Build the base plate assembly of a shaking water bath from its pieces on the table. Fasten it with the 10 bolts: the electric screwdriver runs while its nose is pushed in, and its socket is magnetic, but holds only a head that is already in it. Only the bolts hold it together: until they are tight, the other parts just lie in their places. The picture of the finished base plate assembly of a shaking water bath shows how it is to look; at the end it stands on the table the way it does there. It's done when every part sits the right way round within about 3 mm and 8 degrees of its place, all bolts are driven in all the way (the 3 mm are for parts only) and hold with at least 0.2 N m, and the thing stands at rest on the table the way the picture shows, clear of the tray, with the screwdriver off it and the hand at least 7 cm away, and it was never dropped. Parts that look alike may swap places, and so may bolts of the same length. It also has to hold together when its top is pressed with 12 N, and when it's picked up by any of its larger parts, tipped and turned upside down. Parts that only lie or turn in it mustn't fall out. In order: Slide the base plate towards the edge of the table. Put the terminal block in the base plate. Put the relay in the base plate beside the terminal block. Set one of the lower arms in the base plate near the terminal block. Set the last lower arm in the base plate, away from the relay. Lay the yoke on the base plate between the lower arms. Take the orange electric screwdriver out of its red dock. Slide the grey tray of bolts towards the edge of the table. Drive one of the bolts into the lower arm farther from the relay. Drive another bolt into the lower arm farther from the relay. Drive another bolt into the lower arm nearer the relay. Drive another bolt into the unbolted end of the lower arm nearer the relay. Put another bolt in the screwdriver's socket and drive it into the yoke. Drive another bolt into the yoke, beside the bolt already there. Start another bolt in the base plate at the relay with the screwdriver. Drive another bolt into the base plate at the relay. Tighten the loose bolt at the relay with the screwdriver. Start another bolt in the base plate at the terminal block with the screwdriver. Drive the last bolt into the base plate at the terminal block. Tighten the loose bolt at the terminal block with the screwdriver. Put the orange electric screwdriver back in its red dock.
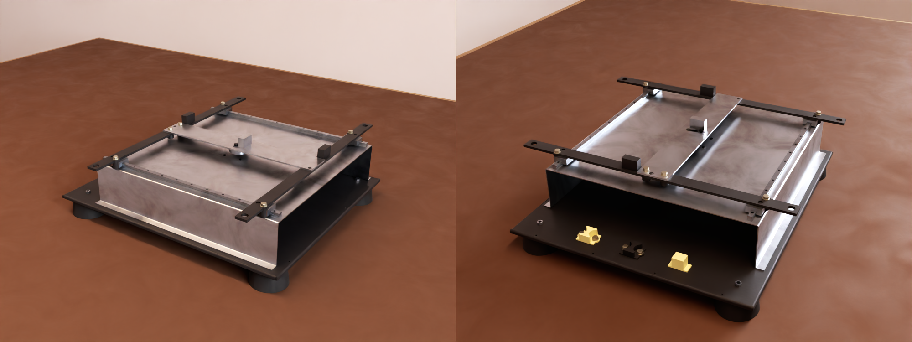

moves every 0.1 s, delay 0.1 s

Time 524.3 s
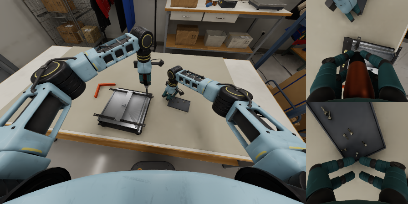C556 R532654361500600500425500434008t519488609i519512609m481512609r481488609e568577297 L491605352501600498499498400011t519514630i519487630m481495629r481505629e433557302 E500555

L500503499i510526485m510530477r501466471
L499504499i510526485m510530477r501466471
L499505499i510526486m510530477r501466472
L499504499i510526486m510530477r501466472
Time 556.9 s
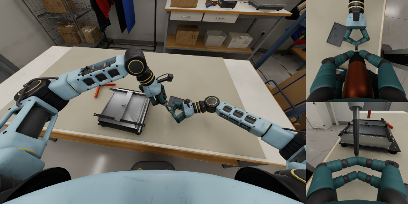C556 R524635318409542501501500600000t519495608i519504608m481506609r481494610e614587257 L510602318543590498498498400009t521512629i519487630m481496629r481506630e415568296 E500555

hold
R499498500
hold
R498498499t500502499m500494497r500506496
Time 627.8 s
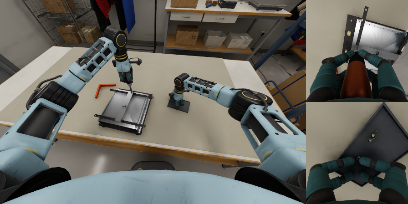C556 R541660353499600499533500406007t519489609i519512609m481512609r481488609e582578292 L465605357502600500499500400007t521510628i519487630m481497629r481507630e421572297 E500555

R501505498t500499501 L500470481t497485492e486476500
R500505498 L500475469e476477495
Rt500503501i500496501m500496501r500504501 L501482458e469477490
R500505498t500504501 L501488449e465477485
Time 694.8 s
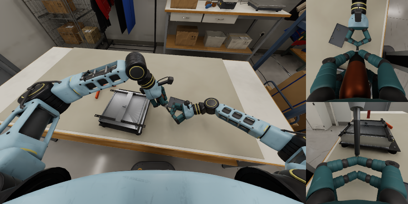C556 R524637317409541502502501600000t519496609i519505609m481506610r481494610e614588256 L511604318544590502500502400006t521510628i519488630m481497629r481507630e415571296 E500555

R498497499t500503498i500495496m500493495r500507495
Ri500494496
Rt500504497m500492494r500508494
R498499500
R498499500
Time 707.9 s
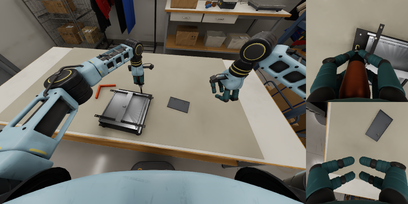C556 R575598320500600500484500599008t519488609i519512609m481512609r481488609e621559261 L480621367502600502499502400005t521510628i519489630m481497629r481507630e436563302 E500555

hold
L499499498
hold
hold
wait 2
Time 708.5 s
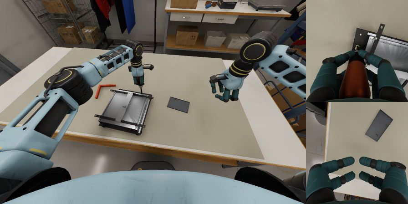C556 R575598320500600500484500599008t519488609i519512609m481512609r481488609e621559261 L480621367502600502499502400005t521510628i519489630m481497629r481507630e436564302 E500555

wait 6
L499499498
L499500498
L499501498
L499501498
L499501498
L499501498
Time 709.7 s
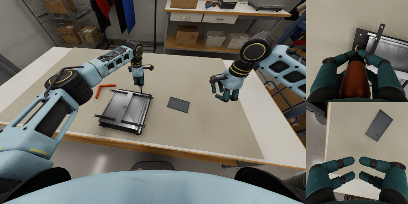C556 R575598320500600500484500599008t519488609i519512609m481512609r481488609e621559261 L480622367502600502499502400005t521510628i519489630m481497629r481507630e436564302 E500555

L499501498
hold
hold
hold
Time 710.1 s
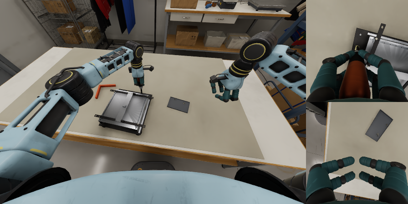C556 R575598320500600500484500599008t519488609i519512609m481512609r481488609e621559261 L480623367502600502499502400005t521510628i519489630m481497629r481507630e436565302 E500555

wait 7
L499499498
L499501499
L499502499
L499503499
L499503499
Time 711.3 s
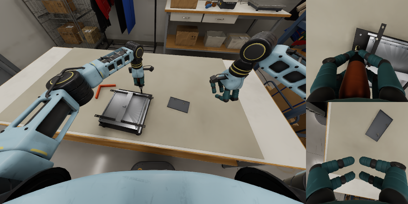C556 R575598320500600500484500599008t519488609i519512609m481512609r481488609e621559261 L480623367502600502499502400005t521510628i519489629m481498629r481507630e436565302 E500555

L499504499
L499504499
L500504499
hold
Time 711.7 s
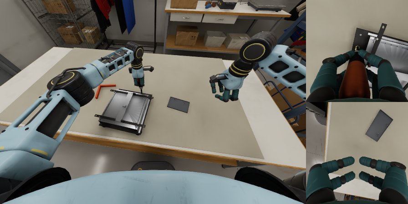C556 R575598320500600500484500599008t519488609i519512609m481512609r481488609e621559261 L480624368502600502499502400005t521510628i519489629m481498629r481507630e437565302 E500555

hold
L499502499
hold
L498503498
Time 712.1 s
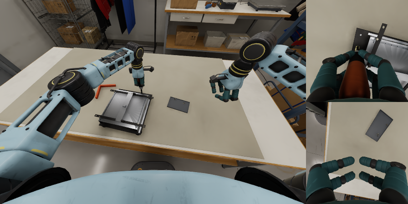C556 R575598320500600500484500599008t519488609i519512609m481512609r481488609e621559261 L480624368502600502499502400005t521510628i519489629m481498629r481507630e437565302 E500555

hold
hold
L499502498
hold
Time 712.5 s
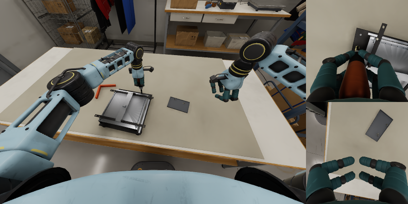C556 R575598320500600500484500599008t519488609i519512609m481512609r481488609e621559261 L480624367502600502499502400005t521510628i519489629m481498629r481507630e436565302 E500555

hold
hold
hold
hold
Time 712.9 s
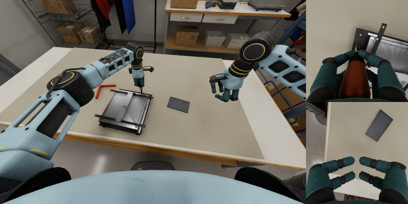C556 R575598320500600500484500599008t519488609i519512609m481512609r481488609e621559261 L480624367502600502499502400005t521510628i519489629m481498629r481507630e436565302 E500555

hold
hold
hold
hold
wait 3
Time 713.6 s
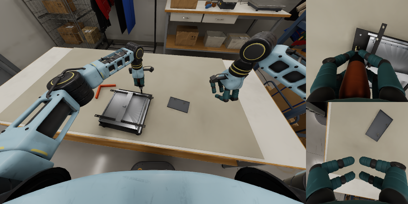C556 R575598320500600500484500599008t519488609i519512609m481512609r481488609e621559261 L480624367502600502499502400005t521510628i519489629m481498629r481507630e436565302 E500555

hold
hold
hold
hold
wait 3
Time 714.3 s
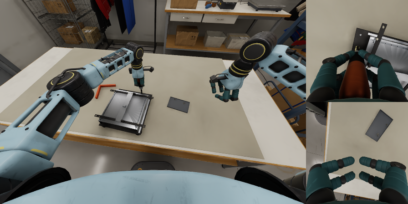C556 R575598320500600500484500599008t519488609i519512609m481512609r481488609e621559261 L480624367502600502499502400005t521510628i519489629m481498629r481507630e436565302 E500555

R499500500501499500500
R498503503501498500500 L499501499
R497507507500495499500 L498498499
R493514513500491499500 L498491498
R489520518500487500500 L498483498
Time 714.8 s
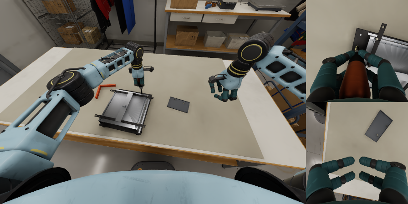C556 R575599322500600500480500598008t519488609i519512609m481512609r481488609e620560262 L480624367502600502499502400005t521510628i519489630m481497629r481507630e436565302 E500555

R486528524500482500500 L498471498
R485534528501479500500 L497462497
R486539532501476500500e480513526 L498454496
R486540535501475500500 L499449495
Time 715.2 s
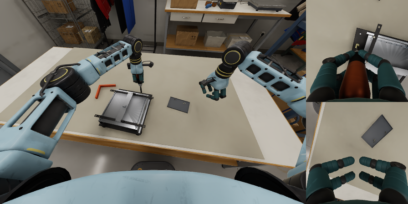C556 R571610331500600499460501592008t519488609i519512609m481512609r481488609e616564269 L479615367502600502499503400005t521510628i519489629m481498629r481507630e435562302 E500555

R486541537501475500500 L500452487
R485541537502475500500 L500459477
R485541535502475500500 L500470465e473491496
R485541534502475500500 L500480456
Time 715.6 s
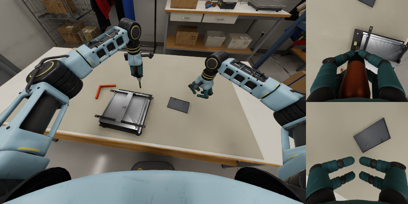C556 R566626345499600499432500573008t519488609i519512609m481512609r481488609e605570280 L479599360502600503499503400005t521510628i519489629m481497629r481507630e428556301 E500555

R485541533502476500500 L501488450
R486539533502477500500 L502492446
R488534530502479499500 L502494443e473503491
R491528524502482499500e467506518 L501495442
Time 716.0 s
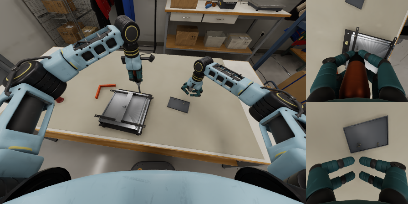C556 R562638356499600499416500554008t519488609i519512609m481512609r481488609e596574286 L480595346502600504499504400005t521510628i519489629m481497629r481507630e420555299 E500555

R493519517502487500500 L500495445
R496512511502491500500 L500495453
R498506506 L500496465
L501498478
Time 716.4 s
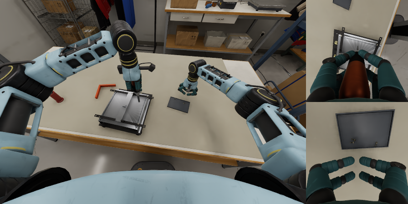C556 R559645362499600499408500540008t519488609i519512609m481512609r481488609e587575292 L480593328502600504499504400005t521510628i519489629m481497629r481507630e411555296 E500555

hold
L501499495
hold
hold
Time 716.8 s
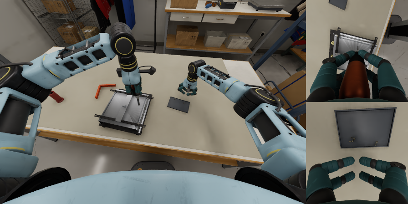C556 R559645363500600500408500540008t519488609i519512609m481512609r481488609e586576292 L480593324502600503500503400005t521510628i519489629m481497629r481507630e410556295 E500555

hold
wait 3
B501504500
B502516499
B504530499
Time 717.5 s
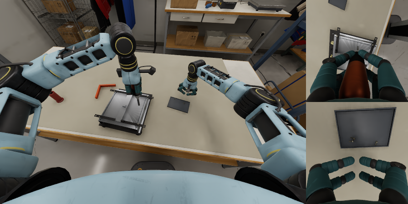C556 R559645363500600500408499540008t519488609i519512609m481512609r481488609e585576292 L480593324502600502499502400005t521510628i519489629m481497629r481507630e410556296 E500555

B505538499
B505534499
B503520499
hold
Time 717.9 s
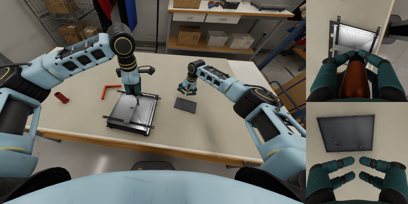C556 R560645363500600500408500540008t519488609i519512609m481512609r481488609e587576292 L480593324503600502500502400005t521510628i519489629m481497629r481507630e411556295 E500555

hold
hold
hold
hold
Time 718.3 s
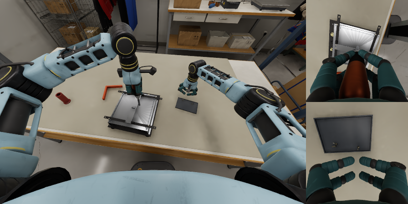C556 R559646363499600500408499540008t519488609i519512609m481512609r481488609e585576292 L480593324502600502499503400005t521510628i519489629m481497629r481507630e409556296 E500555

hold
hold
hold
hold
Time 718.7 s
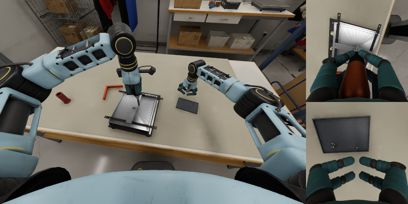C556 R560645363500600500408500540008t519488609i519512609m481512609r481488609e586576292 L481593324503600502499502400005t521510628i519489629m481497629r481507630e410556295 E500555

hold
hold
hold
hold
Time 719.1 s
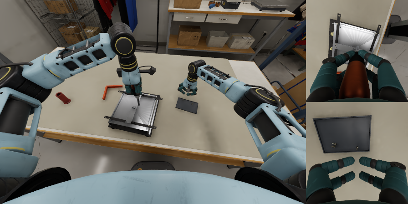C556 R559645363500600500408500540008t519488609i519512609m481512609r481488609e586576292 L481593324502600502499502400005t521510628i519489629m481497629r481507630e410556295 E500555

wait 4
R500501499
R500505499
R499511499
R499517499
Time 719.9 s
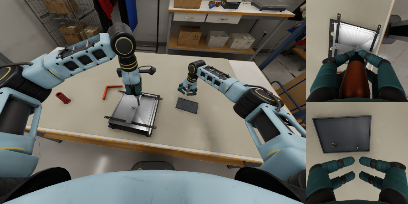C556 R559646363500600500408500540008t519488609i519512609m481512609r481488609e586576292 L481593324502600502499502400005t521510628i519489629m481497629r481507630e410556295 E500555

R499521499
R499522499
R498519499
R499514498
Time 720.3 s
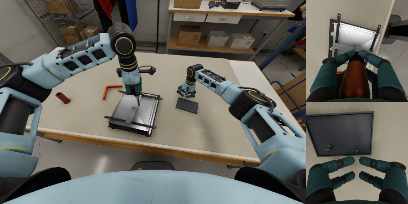C556 R559653363500600500408500540008t519488609i519512609m481512609r481488609e582579292 L481593324502600502499502400005t521510628i519489629m481497629r481507630e410556295 E500555

R499508498
hold
hold
R500499499
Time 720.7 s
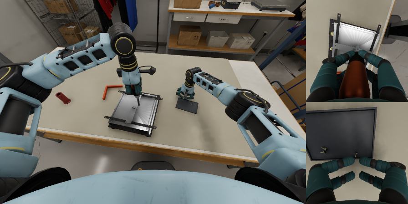C556 R559657363500600500408500540008t519488609i519512609m481512609r481488609e581580292 L481593324502600502499502400005t521510628i519489629m481497629r481507630e410556295 E500555

hold
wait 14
R500501498
R501503498
R501506499501500499500
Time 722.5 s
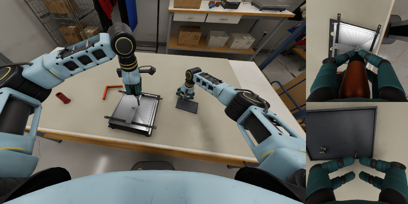C556 R559658363500600500408500540008t519488609i519512609m481512609r481488609e580581292 L481593324502600502499502400005t521510628i519489629m481497629r481507630e410556295 E500555

R502509499501501499500
R502509499501501499500
R502508499
R501505499
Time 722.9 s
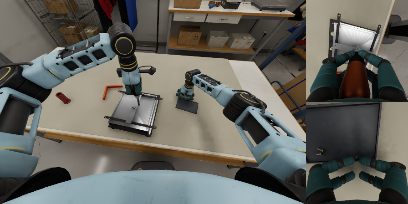C556 R560661364501600501409500540007t519488609i519511607m481512609r481488609e579582292 L481593324502600502499502400005t521510628i519489629m481497629r481507630e410556295 E500555

R501505499i500501502
hold
Ri500502504
hold
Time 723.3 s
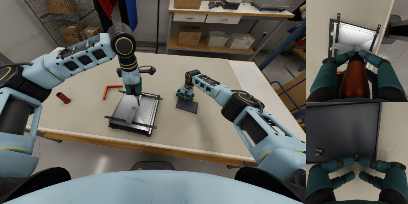C556 R560661364501600501409500541007t519488609i519511606m481512609r481488609e578582293 L481593325503600502499502400005t521510628i519489629m481497629r481507630e410556296 E500555

Ri500503505
Ri500503505
Ri500503506
Ri500504507
hold
Ri500505507
Ri500506507
Ri500506508
hold
Ri500507509
R502505498i500508509
R502506498t500501500
R502507498i500509510
Rt500504500i500503508m500497501r500503501
Rt500505500i500498504m500495501r500505501
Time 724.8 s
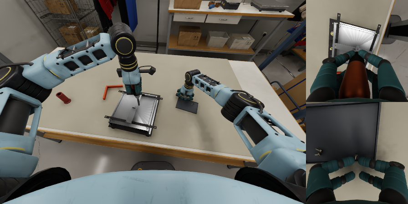C556 R560661364500600501409500541005t519488609i519510607m481512609r481488609e578582294 L481593325503600503499503400005t521510628i519489629m481497629r481507630e411556296 E500555

Rt500505499i500497502m500495500r500505500
Rt500505500i500497503m500495500r500505500
R502505498i500497503m500496500
Rt500501500i500498500m500496497r500504497
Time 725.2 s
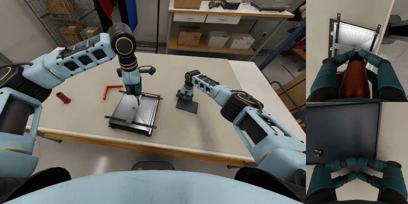C556 R560662364501600501409500540000t519495608i519506607m481507610r481493610e578582293 L481593325503600502499502400005t521510628i519489629m481497629r481507630e411556296 E500555

R501502499t500500499
Ri500499498
R501501500i500499499
hold
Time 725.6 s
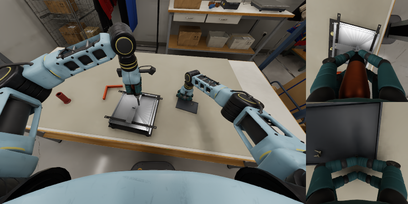C556 R559662364501600501409500540000t519495607i519505606m481506609r481494609e578582293 L481593325503600502499502400005t521510628i519489629m481497629r481507630e410556296 E500555

R501499500
hold
R501499500
Rt500501500i500498500m500496497r500504497
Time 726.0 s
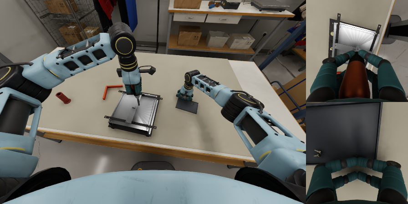C556 R559662364501600501409500540000t519495607i519505606m481506609r481494609e578582293 L481593325502600502499502400005t521510628i519489629m481497629r481507630e410556296 E500555

R501499499r500505497
Rt500502500i500497499m500495496r500505496
R501499499t500503499i500496498m500494496r500506496
R502498499m500493495r500507495
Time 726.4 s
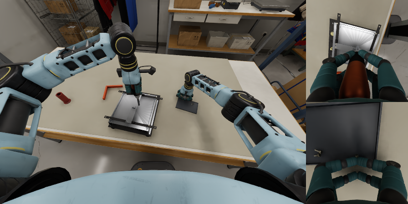C556 R559661364501600501409500540000t519495608i519505607m481506608r481494608e578582293 L481593325502600502499502400005t521510628i519489629m481497629r481507630e410556296 E500555

R502497499t500503498i500495497
R501497499t500504498i500494496m500492495r500508495
R501497499t500504497i500493495m500492494r500508494
R500496499i500492494m500491493r500509493
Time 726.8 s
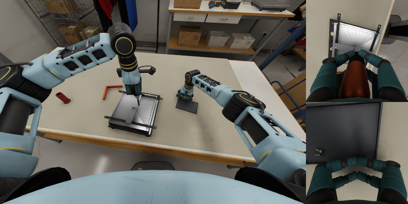C556 R560661363501600501409500540000t519495608i519505608m481506608r481495608e579582292 L481593324502600502499502400005t521510628i519489629m481497629r481507630e410556295 E500555

Rt500505496m500490493r500510493
R500497499t500506496i500491493m500490492r500510492
R500498499m500489492r500511492
Rt500506495i500490492m500489491r500511491
Ri500490491m500488491
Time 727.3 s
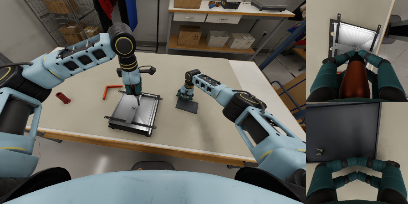C556 R560660364501600501409500540000t519495608i519505608m481505608r481495608e579582292 L481593324502600502499502400005t521510628i519489629m481497629r481507630e410556295 E500555

Rt500507494i500489490m500488490r500512490
hold
Ri500488490m500487489r500513489
Rt500508493i500488489
Ri500487488m500486488r500514488
Rr500514487
hold
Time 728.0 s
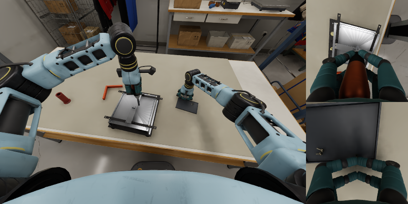C556 R559660364501600501409500540000t519495608i519505608m481505608r481495608e579582292 L481593324502600502499502400005t521510628i519489629m481497629r481507630e410556295 E500555

R500497498t500507494i500488490m500487489r500513489
R500494498t500507495i500489491m500488490r500512490
R500489499t500506495i500490491m500489491r500511491
R499485499i500491492m500489492
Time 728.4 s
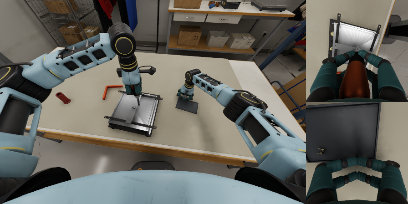C556 R560659364501600501409500540000t519495608i519505608m481505608r481495608e580581292 L481593324502600502499502400005t521510628i519489629m481497629r481507630e410556295 E500555

R499484499t500506496m500490492r500510492
R499485498t500505496
R500488498
R500491498m500490492
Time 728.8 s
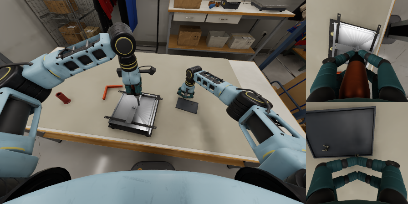C556 R559654364501600501409500540000t519495608i519505608m481505609r481495609e582579292 L481593324502600502499502400005t521510628i519489629m481497629r481507630e410556295 E500555

hold
Ri500492493
R500499499
Rr500510493
hold
